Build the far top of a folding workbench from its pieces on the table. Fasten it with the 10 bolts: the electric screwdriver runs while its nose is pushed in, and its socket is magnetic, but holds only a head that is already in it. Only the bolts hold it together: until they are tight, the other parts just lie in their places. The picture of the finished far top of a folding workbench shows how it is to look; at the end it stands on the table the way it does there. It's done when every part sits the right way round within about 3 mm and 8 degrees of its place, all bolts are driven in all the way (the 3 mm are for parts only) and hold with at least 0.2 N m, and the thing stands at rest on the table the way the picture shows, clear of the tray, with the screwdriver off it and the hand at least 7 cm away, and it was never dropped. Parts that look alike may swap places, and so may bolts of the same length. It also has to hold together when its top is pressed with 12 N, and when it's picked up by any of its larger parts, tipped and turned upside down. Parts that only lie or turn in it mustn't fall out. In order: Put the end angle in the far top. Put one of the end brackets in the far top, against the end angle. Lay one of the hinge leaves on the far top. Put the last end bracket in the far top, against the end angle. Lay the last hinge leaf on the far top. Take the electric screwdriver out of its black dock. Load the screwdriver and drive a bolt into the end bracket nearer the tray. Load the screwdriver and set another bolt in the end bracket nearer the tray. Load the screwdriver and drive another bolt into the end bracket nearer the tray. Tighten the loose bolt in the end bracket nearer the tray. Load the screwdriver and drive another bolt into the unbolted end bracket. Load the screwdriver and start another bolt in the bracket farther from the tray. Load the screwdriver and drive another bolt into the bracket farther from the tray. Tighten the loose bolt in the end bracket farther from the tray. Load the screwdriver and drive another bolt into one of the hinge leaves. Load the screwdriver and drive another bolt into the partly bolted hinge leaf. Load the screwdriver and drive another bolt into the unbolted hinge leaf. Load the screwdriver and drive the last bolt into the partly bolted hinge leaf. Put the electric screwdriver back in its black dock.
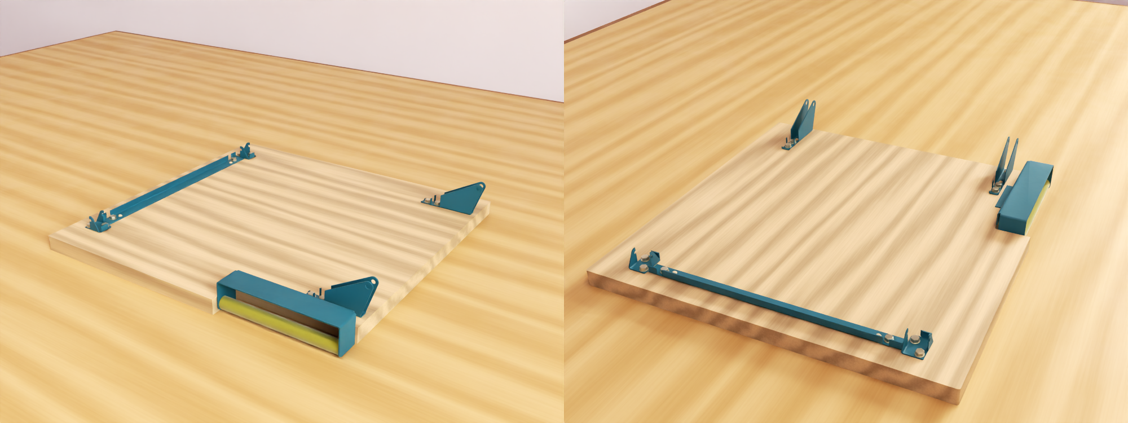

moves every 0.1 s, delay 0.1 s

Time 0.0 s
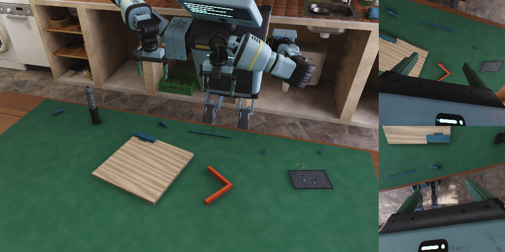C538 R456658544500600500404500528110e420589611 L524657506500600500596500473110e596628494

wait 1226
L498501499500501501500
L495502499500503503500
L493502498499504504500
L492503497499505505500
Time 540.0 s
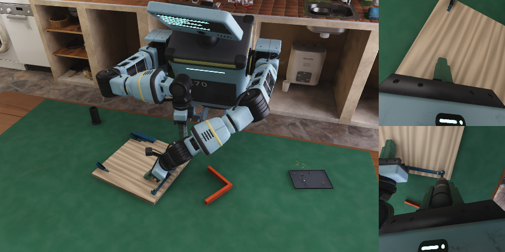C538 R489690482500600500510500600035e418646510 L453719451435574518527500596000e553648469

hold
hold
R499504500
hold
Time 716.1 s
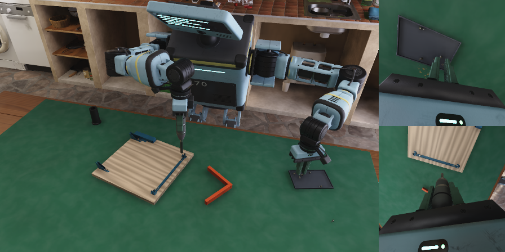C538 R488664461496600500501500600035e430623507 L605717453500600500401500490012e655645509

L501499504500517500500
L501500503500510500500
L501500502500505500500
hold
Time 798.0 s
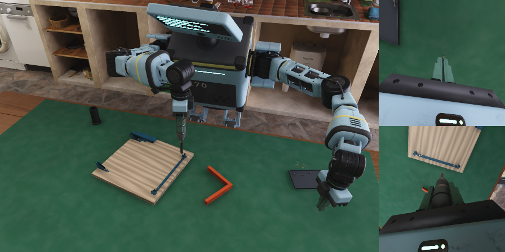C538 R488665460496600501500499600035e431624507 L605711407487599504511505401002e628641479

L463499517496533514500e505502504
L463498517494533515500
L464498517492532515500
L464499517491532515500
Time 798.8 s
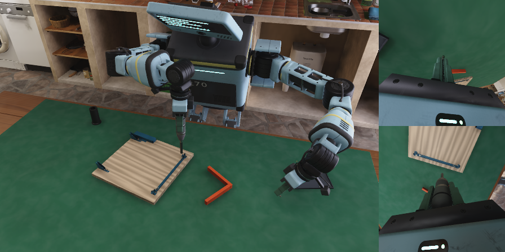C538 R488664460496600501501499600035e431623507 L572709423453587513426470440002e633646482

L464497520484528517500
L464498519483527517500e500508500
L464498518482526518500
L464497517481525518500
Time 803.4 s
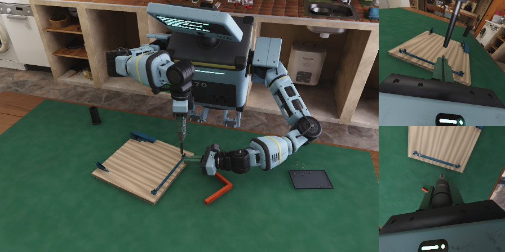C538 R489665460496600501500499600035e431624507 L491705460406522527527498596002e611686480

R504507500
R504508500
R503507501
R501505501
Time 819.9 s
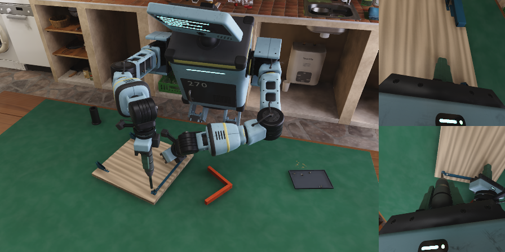C538 R461682432497600500510500600035e434635503 L470719480453574548572500570000e570667468

hold
hold
hold
hold
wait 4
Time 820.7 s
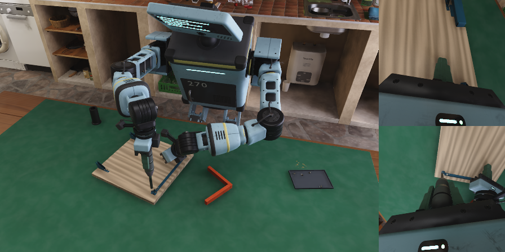C538 R461682432497600500510500600035e434635503 L470719480453574548572500570000e570667468

R500500500
R500502500
R500504500
R500506500
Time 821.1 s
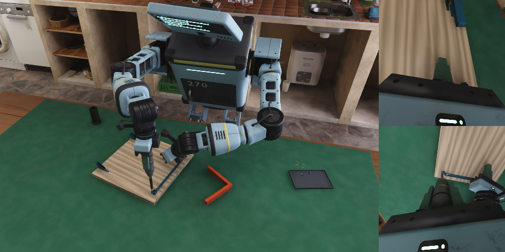C538 R461683432497600500510500600035e434635503 L470719480453574548572500570000e570667468

R500508500
R499509500
R499507499
R499505499
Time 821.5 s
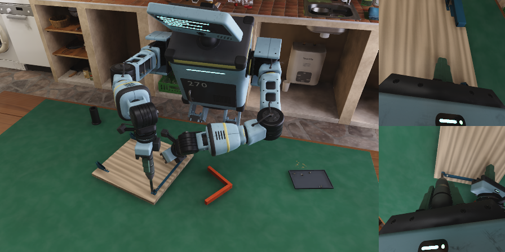C538 R461687432497600500510500600035e433637503 L470719480453574548572500570000e570667468

R500503499
hold
R500501499
hold
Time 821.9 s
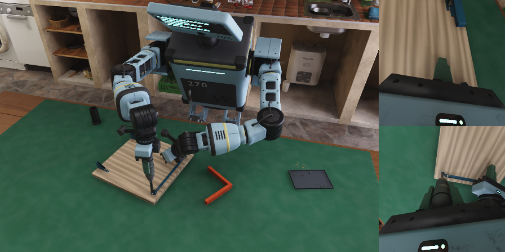C538 R461687432497600500510500600035e434638503 L470719480453574548572500570000e570667468

R500501500
hold
hold
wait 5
R499500501
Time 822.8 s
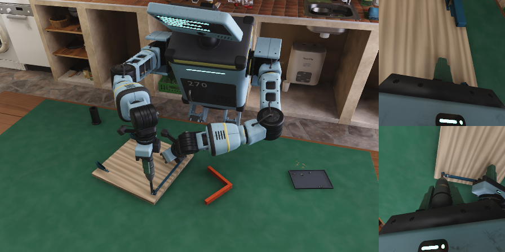C538 R461688432497600500510500600035e434638503 L470719480453574548572500570000e570667468

hold
hold
R500501499
hold
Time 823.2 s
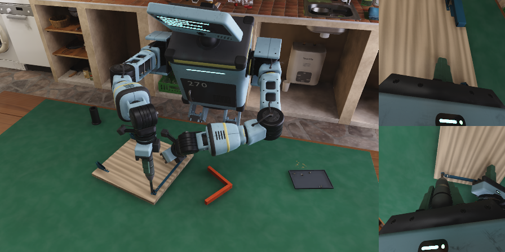C538 R461687432497600500510500600035e433638503 L470719480453574548572500570000e570667468

R501500499
R501500499500500500500
hold
R499501500
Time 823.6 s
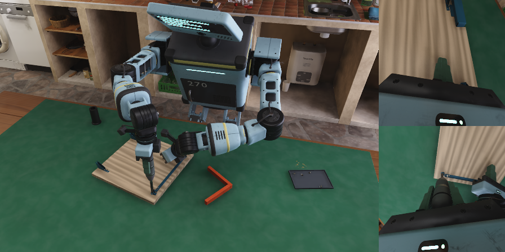C538 R461687432497600500510500600035e434638503 L470719480453574548572500570000e570667468

R499501501
hold
R499500500
hold
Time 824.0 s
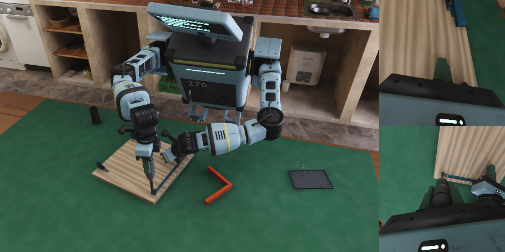C538 R461688432497600500510500600035e433638503 L470719480453574548572500570000e570667468

R498500499
hold
hold
R501501499
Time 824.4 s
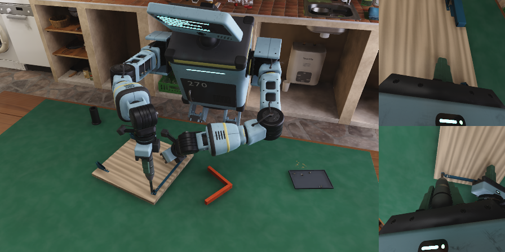C538 R460687432497600500510500600035e433638503 L470719480453574548572500570000e570667468

hold
R501500500
hold
R499501500
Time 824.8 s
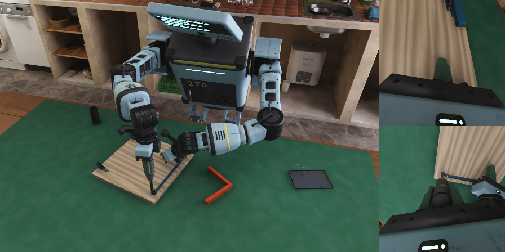C538 R461687432497600500510500600035e433638503 L470719480453574548572500570000e570667468

hold
hold
hold
R499500499
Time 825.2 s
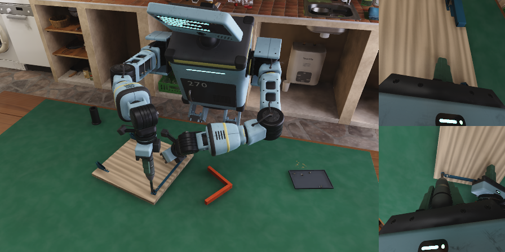C538 R461687432497600500510500600035e433638503 L470719480453574548572501570000e570667468

hold
hold
hold
hold
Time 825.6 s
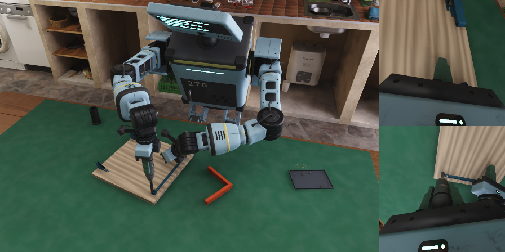C538 R461687432497600500510500600035e433638503 L470719480453574548572500570000e570667468

hold
Re500507499
hold
hold
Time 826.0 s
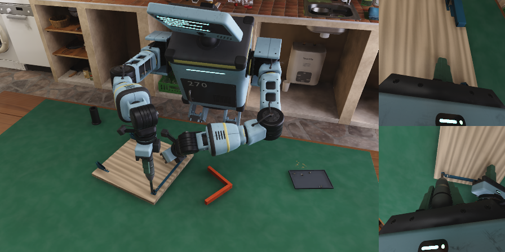C538 R461687432497600500510500600035e433639503 L470719480453574548572500570000e570667468

hold
R500500500
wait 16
R499500499
R499501498
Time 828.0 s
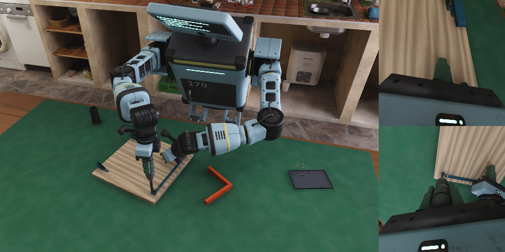C538 R461687432497600500510500600035e433640503 L470719480453574548572500570000e571667468

hold
R499500499
R499499500
R499500499
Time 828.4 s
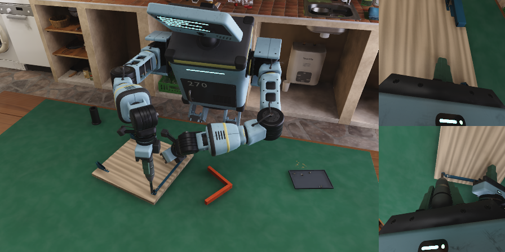C538 R461688432497600500510500600035e434640503 L470719480453574548572500570000e571667468

hold
R500500499
R501500499
hold
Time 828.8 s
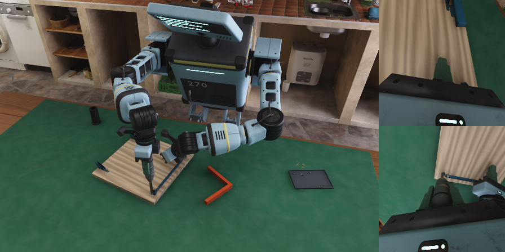C538 R460688432497600501510500600035e434640503 L470719480453574548572500570000e570667468

R500501500
R501501500
hold
hold
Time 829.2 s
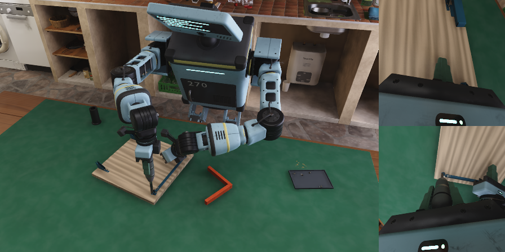C538 R461688432497600500510500600035e434640503 L470719480453574548572500570000e570667468

R500501501
R499501501
hold
R498501500
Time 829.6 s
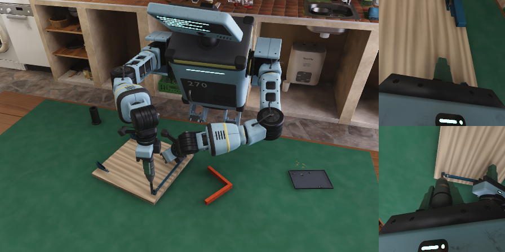C538 R461688432497600500510501600035e433640503 L470719480453574548572501570000e570667468

hold
R498500500
hold
R500500501
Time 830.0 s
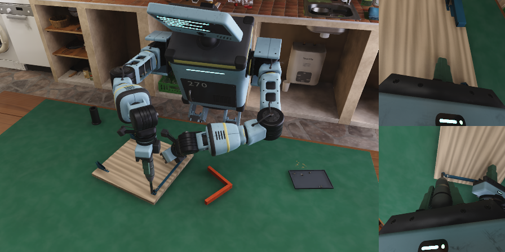C538 R461688432497600500510500600035e433640503 L470719480453574548572501570000e570667468

R500501501
R499500501
hold
R499501499
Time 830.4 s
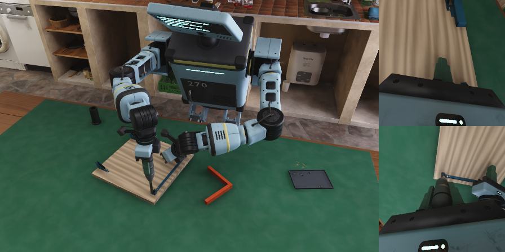C538 R460688432497600500510500600035e433640503 L470719480453574548572501570000e570667468

hold
R500500498
hold
R500501499
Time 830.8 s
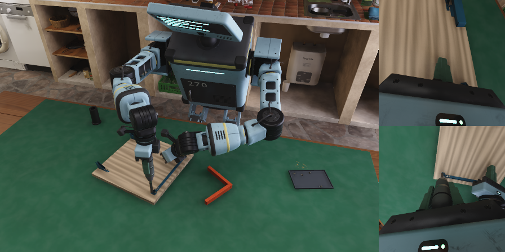C538 R460688432497600500510500600035e433640503 L470719480453574548572501570000e570667468

R501500499
R501500500
hold
R500500500
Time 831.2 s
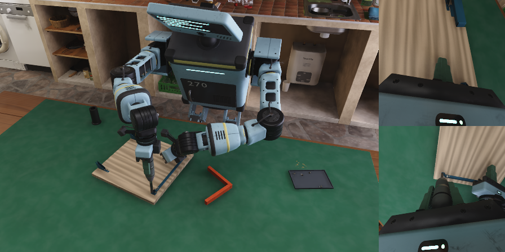C538 R461689432496600500510500600035e434640503 L470719480453574548572501570000e570667468

R500501500
R499501501
hold
hold
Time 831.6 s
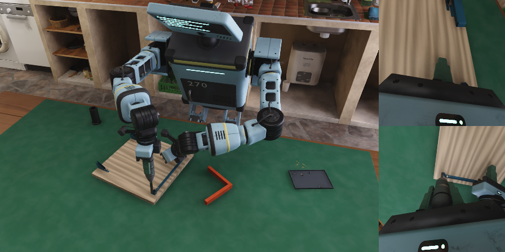C538 R461689433497600500510501600035e432640503 L470719480453574548572501570000e570667468

R499500500
hold
R499500499
hold
R500501499
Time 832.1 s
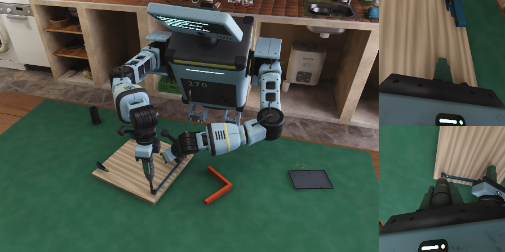C538 R461689432497600500510500600035e433640503 L470719480453574548572501570000e571667468

hold
hold
hold
hold
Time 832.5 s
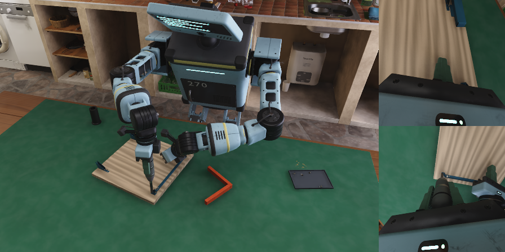C538 R461689432497600500510500600035e433640503 L470719480453574548572501570000e570667468

hold
Re500507500
hold
hold
hold
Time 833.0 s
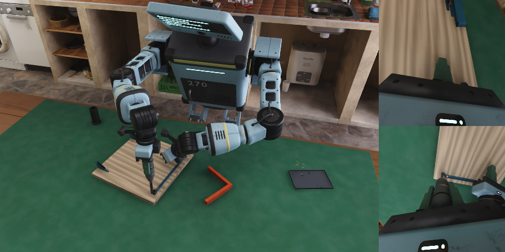C538 R461689432497600500510500600035e433642503 L470719480453574548572501570000e570667468

R499502500
R499503500
R499504500
hold
hold
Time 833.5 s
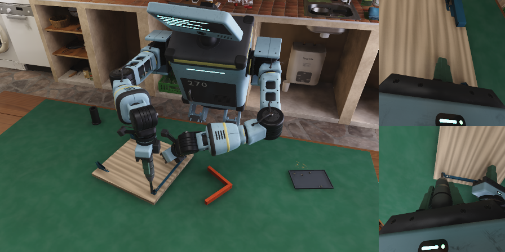C538 R461689432497600500510500600035e433642503 L470719480453574548572501570000e570667468

R499504499
hold
hold
R500504500
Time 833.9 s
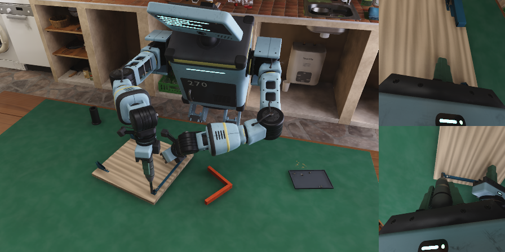C538 R460689432497600500510500600035e433642503 L470719480453574548572501570000e570667468

hold
hold
R499504499
hold
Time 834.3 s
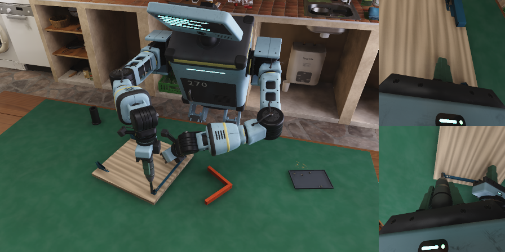C538 R461689432497600500510500600035e433643503 L470719480453574548572501570000e570667468

hold
R499504500
hold
hold
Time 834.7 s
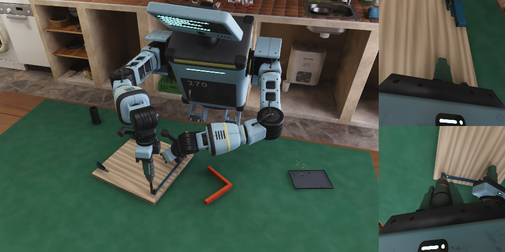C538 R461689432497600500510500600035e433643503 L470719480453574548572501570000e570667468

R499504499
R499505499
hold
hold
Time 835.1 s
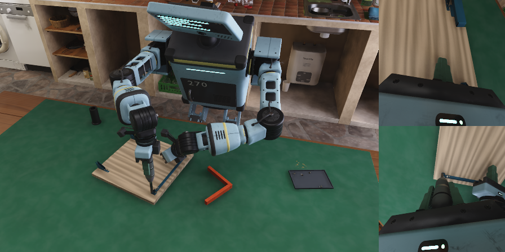C538 R460690432497600500510500600035e433643503 L470719480453574548572501570000e570667468

hold
hold
hold
hold
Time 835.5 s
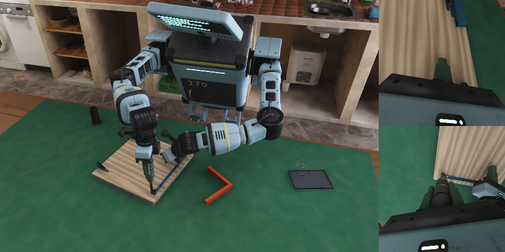C538 R461690432497600500510500600035e433643503 L470719480453574548572501570000e570667468

R499504500
R499505500
hold
hold
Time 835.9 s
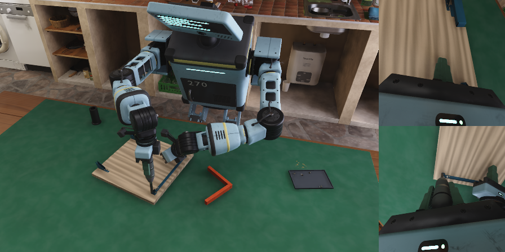C538 R460690432497600500510500600035e432643503 L470719480453574548572501570000e570667468

hold
hold
hold
hold
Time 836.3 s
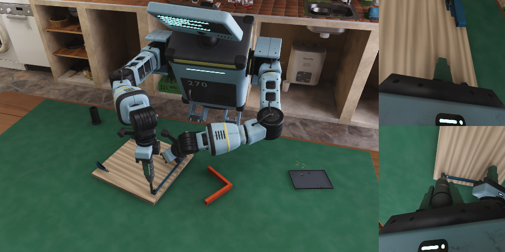C538 R460690432497600500510500600035e432643503 L470719480453574548572501570000e570667468

hold
hold
hold
hold
